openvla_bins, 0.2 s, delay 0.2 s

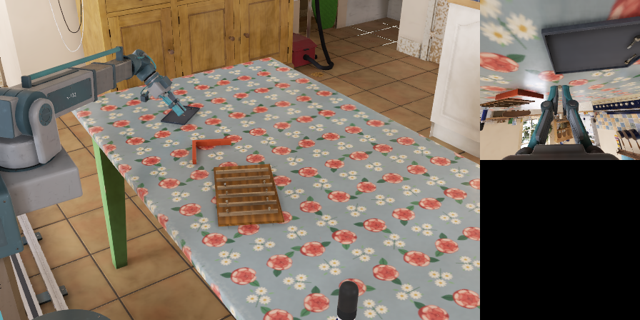R -218 -181 2054, 65 74 16, 37 -50 78, 6. Base. Camera 914, -2 -87 -50

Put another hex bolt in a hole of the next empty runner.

147 138 102 153 131 142 14 128 128 128
